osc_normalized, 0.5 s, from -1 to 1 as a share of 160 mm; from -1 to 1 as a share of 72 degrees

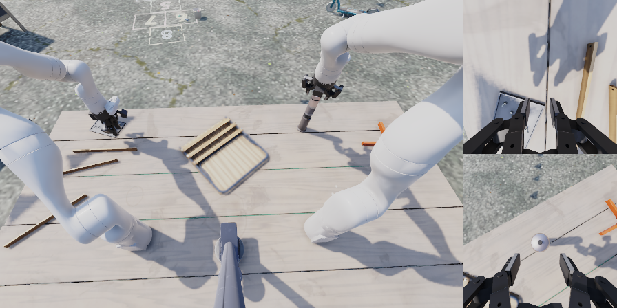R 512 -362 253, 36 -21 -91, -51 -86 0, 63. L 530 507 56, 0 0 -100, -100 0 0, 32. Camera -92 -3 811, 52 -2 -85, -4 -100 0

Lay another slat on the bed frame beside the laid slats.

[0.000, 0.000, 0.000, 0.000, 0.000, 0.000, -0.47, -0.373, 0.054, 0.007, 0.000, 0.000, 0.000, 0.25]
